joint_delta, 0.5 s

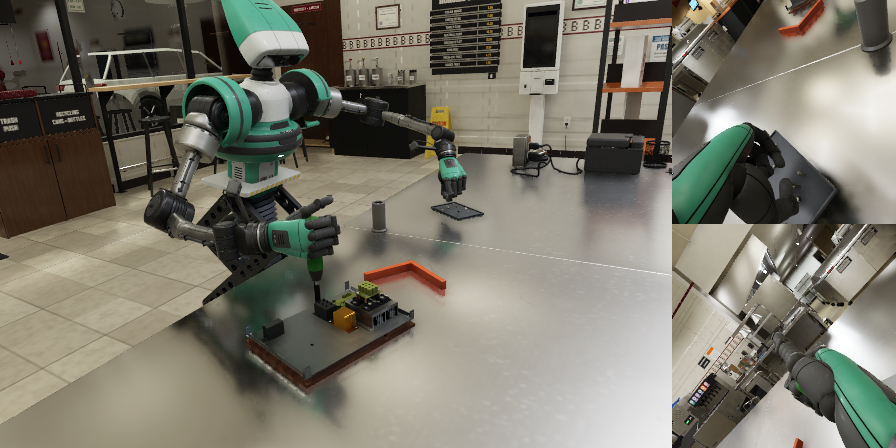R joints 6 41 20 87 130 -40 1, 564 -416 194, 50 87 4, 86 -50 9, 0, tips 67 94 80, 22 46 77, 5 45 77, -12 43 76, -29 45 75. L joints 65 65 -68 91 99 -49 -40, 539 276 32, 0 0 -100, -58 81 0, 6, tips 17 -32 106, 18 -62 108, 7 -44 74, -10 -40 66, -22 -39 59. Torso joints 209. Base. Camera 1034 -1159 484, -51 80 -32, 85 52 -6

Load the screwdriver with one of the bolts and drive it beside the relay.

R506489498488505493494500t498501500i500500497m500500496r500501497l500500499 L502498500499498499502501t500500501i500500500m500500500r500500500l500500500 B500500500
